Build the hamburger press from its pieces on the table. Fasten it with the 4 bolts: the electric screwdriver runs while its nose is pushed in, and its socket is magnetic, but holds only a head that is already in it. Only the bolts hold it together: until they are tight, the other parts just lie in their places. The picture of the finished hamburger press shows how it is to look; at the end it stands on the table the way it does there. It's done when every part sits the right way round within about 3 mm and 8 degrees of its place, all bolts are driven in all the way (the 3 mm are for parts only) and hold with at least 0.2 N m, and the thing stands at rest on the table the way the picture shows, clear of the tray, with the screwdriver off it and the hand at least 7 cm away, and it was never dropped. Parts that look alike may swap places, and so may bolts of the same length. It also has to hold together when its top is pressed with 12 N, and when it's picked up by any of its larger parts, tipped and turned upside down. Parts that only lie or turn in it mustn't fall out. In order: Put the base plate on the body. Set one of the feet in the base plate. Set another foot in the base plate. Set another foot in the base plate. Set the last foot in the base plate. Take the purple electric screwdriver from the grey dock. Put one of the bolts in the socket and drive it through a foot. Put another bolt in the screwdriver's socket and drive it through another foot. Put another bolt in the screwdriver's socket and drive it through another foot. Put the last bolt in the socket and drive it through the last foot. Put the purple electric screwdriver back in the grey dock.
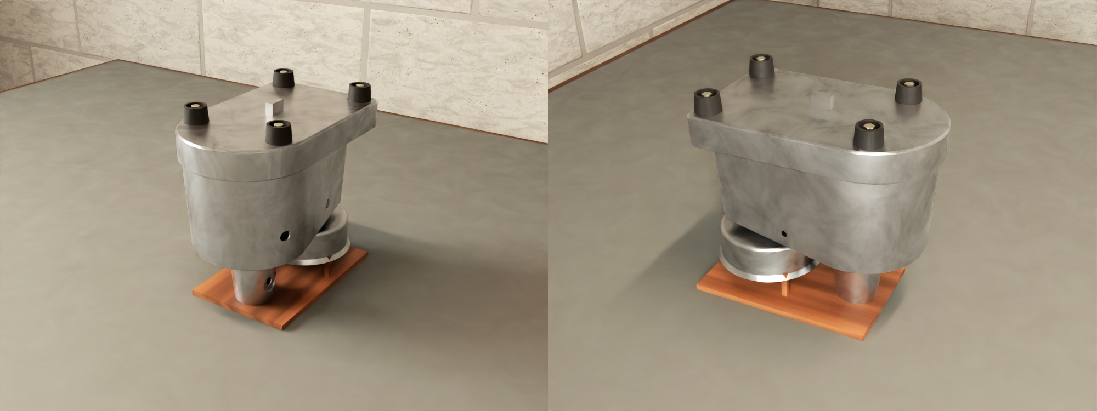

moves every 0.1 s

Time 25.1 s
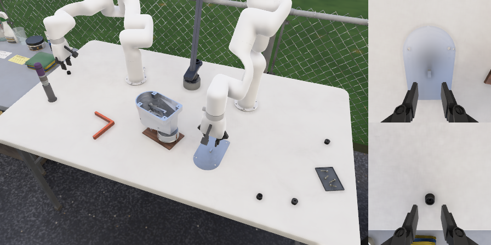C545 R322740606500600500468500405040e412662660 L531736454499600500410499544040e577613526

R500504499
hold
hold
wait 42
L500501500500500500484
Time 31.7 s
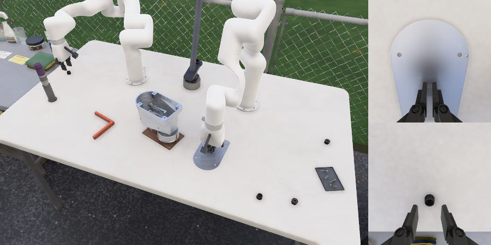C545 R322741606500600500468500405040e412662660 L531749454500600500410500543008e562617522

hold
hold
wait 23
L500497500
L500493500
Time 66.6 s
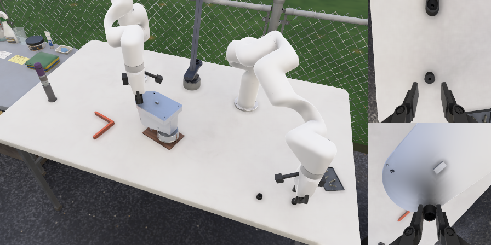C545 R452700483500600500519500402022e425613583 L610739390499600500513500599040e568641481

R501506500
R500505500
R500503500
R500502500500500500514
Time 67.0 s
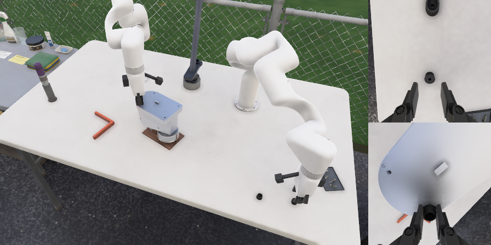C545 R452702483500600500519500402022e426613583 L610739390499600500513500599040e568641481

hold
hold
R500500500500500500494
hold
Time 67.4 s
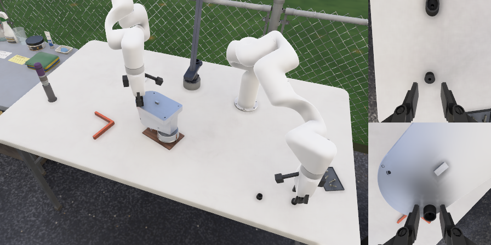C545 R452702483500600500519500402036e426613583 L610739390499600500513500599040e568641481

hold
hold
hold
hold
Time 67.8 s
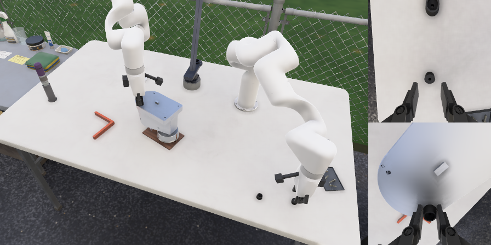C545 R452702483500600500519500402024e426613583 L610739390499600500513500599040e568641481

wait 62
L500500500500500500494
L500503500
L500507500
L500511501
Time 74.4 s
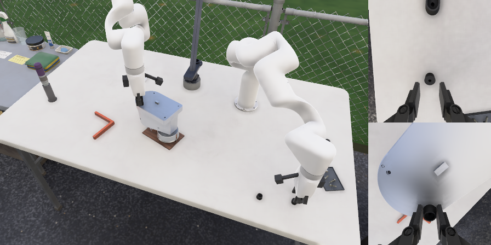C545 R452702483500600500519500402024e426613583 L610741390499600500513500599034e568641480

L500512501
L500512501
L500511500
L500509500
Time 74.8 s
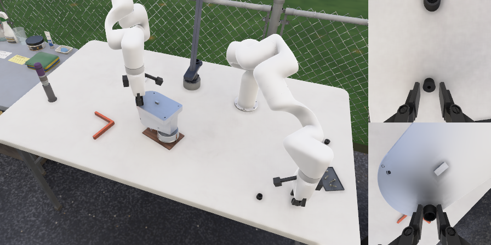C545 R452702483500600500519500402024e426613583 L610746390499600500513500599034e568643479

L501508499
L500506500
L500503500
L499500499
hold
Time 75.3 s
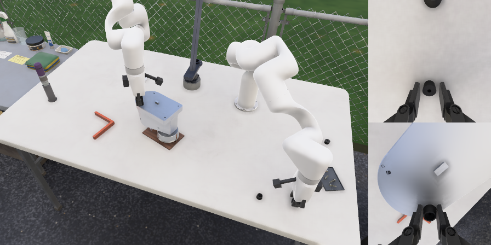C545 R452702483500600500519500402024e426613583 L610748390499600500513500599034e568644478

L500500500500500500466
L500500500
hold
hold
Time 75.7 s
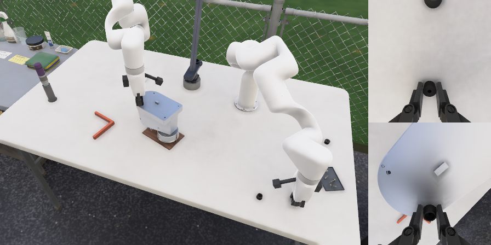C545 R452702483500600500519500402024e426613583 L610748390499600500513500599023e568644478

hold
hold
hold
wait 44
R500500500500500500508
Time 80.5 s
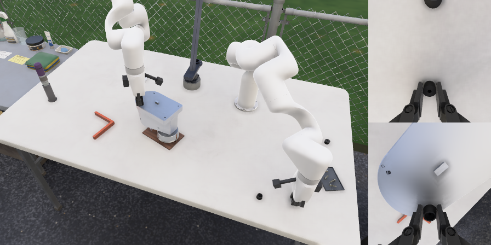C545 R452702483500600500519500402024e426613583 L610748390499600500513500599022e568644478

L500496500
L500491500
R500496500 L499481500500500502500
R500491500 L497472502501501505500e503489508
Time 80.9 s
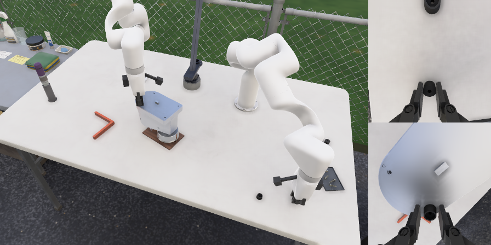C545 R452702483500600500519500402032e426613583 L609743391498600500513500599022e568642479

R501485499500501497500 L492463506501501508500
R501481498501502495500 L483457510502501510500
R504475497502504489500 L477456514502502511500
R508472497503506482505 L471457518503502513500
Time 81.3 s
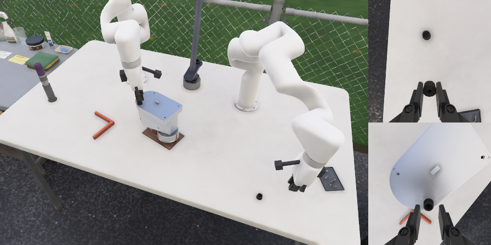C545 R453693483511599501515500401032e424613584 L602726395484599502515501599022e571634486

R512471497503508475500 L468460520503502513500
R517472496502510470500 L465463522503502514500
R520475495502511467496e487501504 L463466524503502514500
R521479493501511466500 L462468526503502514500
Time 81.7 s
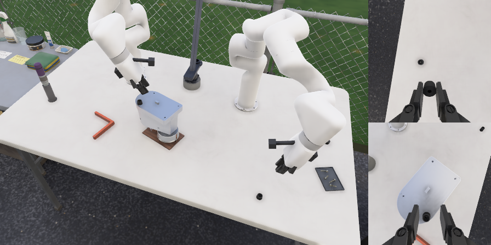C545 R460682481550587500501500400037e420613585 L588711404466594505517501598022e574625496

R521483493499511466500 L460470526503502514500
R523484493498511466500 L460472528504502514500
R521487492497511467500 L460474528504502513500
R523489492495511467500 L459474529503502514500
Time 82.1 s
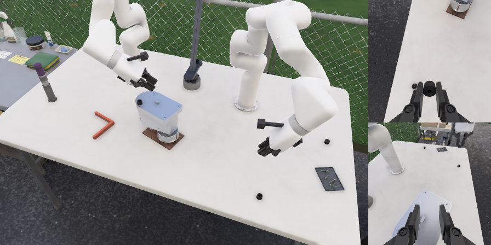C545 R470675478583555488486500401034e416613587 L572699415449585510520500598022e577619507

R520491492494511469500 L460474529503502514500
R519492493494509472500 L462476529504502514500
R516495493494509476500 L458478528504503514500
R514496493495508479500 L459480526503502513500
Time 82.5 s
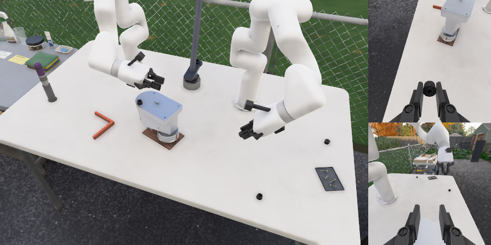C545 R477672474594520474474499404034e415614586 L555690427434573516523500597022e581615518

R510498495496506483500 L459480526503502514500
R508499496496505487500 L458479527503502514500
R505500497497504490500 L457480529504502514500
R504500498497502494500 L458482528504502513500
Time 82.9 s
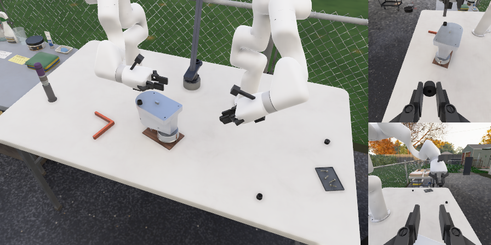C545 R480671473595502468468500405034e420613583 L538681438422559521525500597022e585613526

R502500499498502497500 L458484529504502514500
L457484528504502514500
R501500500500500499500 L458486527504501515500e510500512
L458487528504502515500
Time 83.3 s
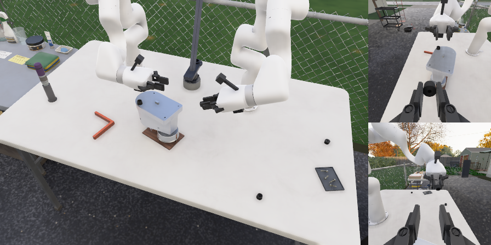C545 R480671472594500467467499406034e421613582 L520675450412540526528500596022e588613532

L460489528504501515500
L460489527504502514500
L463492526505502514500
L467494524504502514500
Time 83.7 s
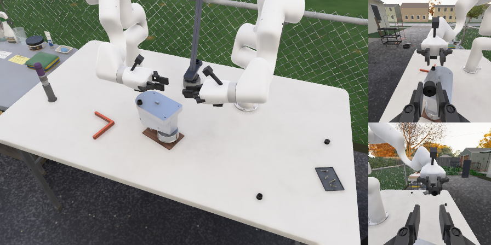C545 R480671472594500467467499406034e421613582 L503671461407520531531500595022e590613534

L474497520504501513500
L478499516504501511500
L485501510504500509500
L490502507503501508500
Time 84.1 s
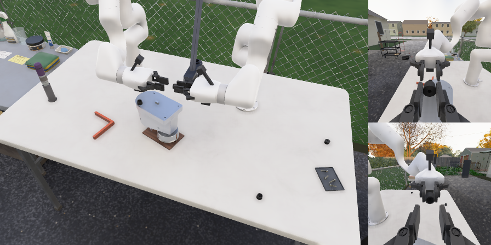C545 R480671472594500467467499406034e421613582 L495671467406505532532500595022e587613533

L495502503502501506500
L497503502501501504500
hold
hold
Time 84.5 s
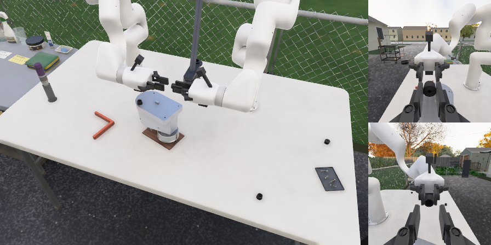C545 R480671472594500467467499406034e421613582 L494671468406500533533500594022e585613530

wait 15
R501500500500500500496
R503500500
R505500499
R506500498
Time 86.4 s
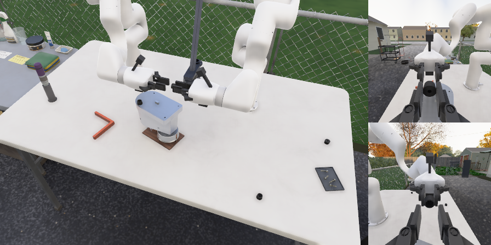C545 R482671472594500467467499406030e422613582 L494671468406500533533500594022e585613530

R506499498
R506500499
R507501499
R507501498
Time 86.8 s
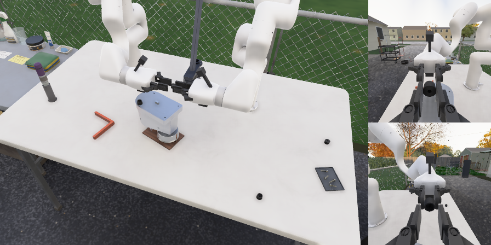C545 R484671472594500467467499406030e423613581 L494671468406500533533500594022e585613530

R507500498
R505500498
R505500499
R505500498
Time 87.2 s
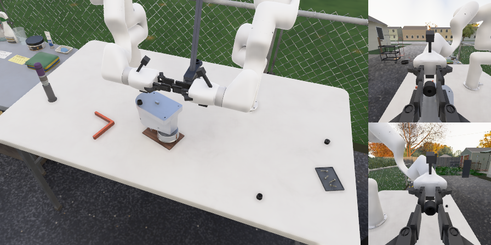C545 R487671471594500467467499406030e425613580 L494671468406500533533500594022e585613530

R505500498
R504500499
R502499499
R501500499
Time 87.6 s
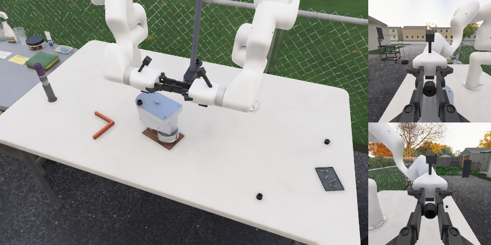C545 R488671470594500467467499406030e426613579 L494671468406500533533500594022e585613530

hold
hold
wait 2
R500500500501500500470
hold
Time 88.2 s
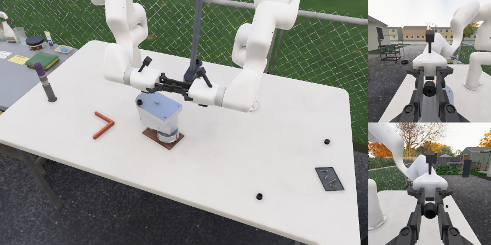C545 R488671470594500467467500406030e426613579 L494671468406500533533500594022e585613530

R500499500500500500500
hold
hold
hold
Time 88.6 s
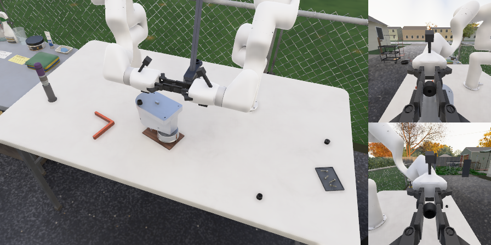C545 R488671470594500467467500406022e426613579 L494671468406500534534500594022e585613530

hold
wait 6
L500500499500499500515
L500500499500499500513
hold
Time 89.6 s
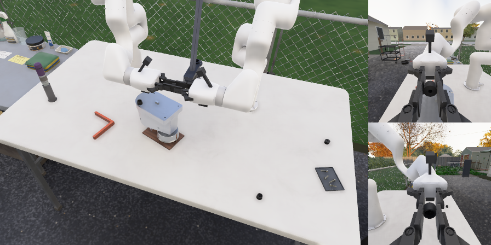C545 R488671470594500467467500406021e426613579 L494671467406500533533500594029e585613530

hold
hold
hold
L501500500
L503500499
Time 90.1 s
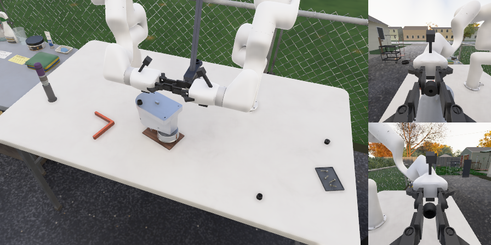C545 R488671470594500467467500406021e426613579 L494671467406500533533500594036e585613530

L507500497
L513500495
L517500493
L519500493
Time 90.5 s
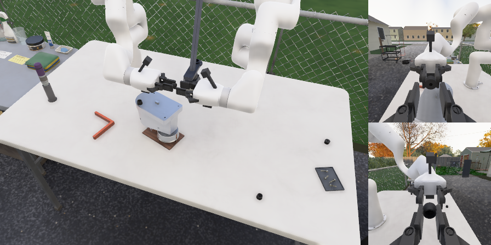C545 R488671470594500467467500406021e426613579 L499671466405500532532500595036e586613530

L517499494
L514499495
L508499497
hold
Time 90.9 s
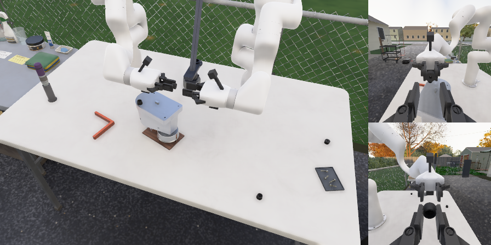C545 R488671470594500467467500406021e426613579 L504671464405500533533500595036e586613530

hold
hold
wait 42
R500500500500500501500 L501499500500500500504
R500499500501500504500 L502498500500499498500
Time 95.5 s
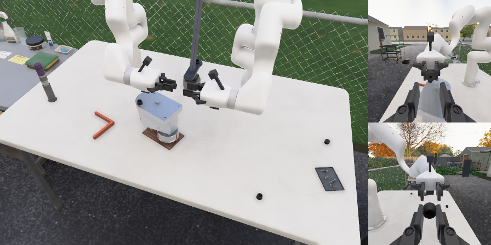C545 R488671470594501467467499406021e426613580 L505671464406500533533500594036e586613529

R500498499503500508500 L505496500499497496500
R500499498505500514500e479500510 L511495501497495493500
R498502497507500520500 L521496501497493490500
R495504494509500526500 L532499500497492488500
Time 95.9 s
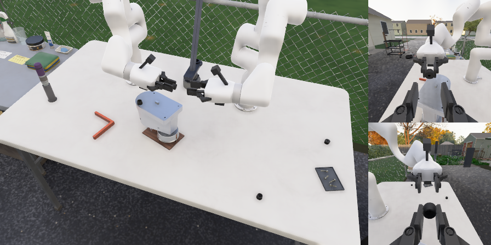C545 R488671470593519468467500405021e419613583 L510669464404509526527500596040e593613538

R495507493511500530500 L540503500497491487500
R495509491511500532500 L546504500497491486500
R494513491511500533500 L547506500497491486500
R494515491511500532500 L548508500498492486500
